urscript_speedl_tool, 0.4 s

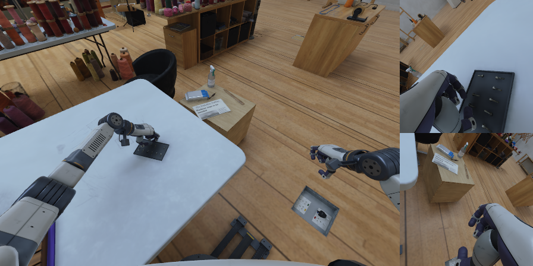R 431 554 312, 0 100 0, -4 0 100, 26, tips 16 18 107, 16 76 107, 6 44 75, -10 40 66, -21 39 59. L -244 665 501, 4 100 2, -86 4 -51, 8, tips 18 -31 106, 18 -63 108, 6 -44 74, -10 -40 66, -21 -39 59. Base. Head -3 49. Camera 683, 0 76 65, 100 0 0

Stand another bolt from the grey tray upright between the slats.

speedl(in_tool([0.000, 0.000, 0.000, 0.00, 0.00, 0.00]), a=5) # right
rq_move(185) # right
set_thumb([0.000, 0.000, 0.000]) # right
set_index([0.000, 0.000, 0.000]) # right
set_middle([0.000, 0.000, 0.000]) # right
set_ring([0.000, 0.000, 0.000]) # right
set_little([0.000, 0.000, 0.000]) # right
speedl(in_tool([-0.001, 0.001, 0.038, 0.01, 0.00, 0.09]), a=5) # left
rq_move(235) # left
set_thumb([0.000, 0.000, 0.000]) # left
set_index([0.000, 0.000, 0.000]) # left
set_middle([0.000, 0.000, 0.000]) # left
set_ring([0.000, 0.000, 0.000]) # left
set_little([0.000, 0.000, 0.000]) # left
set_base([0.000, 0.000, 0.000])
set_head([0.00, 0.00])
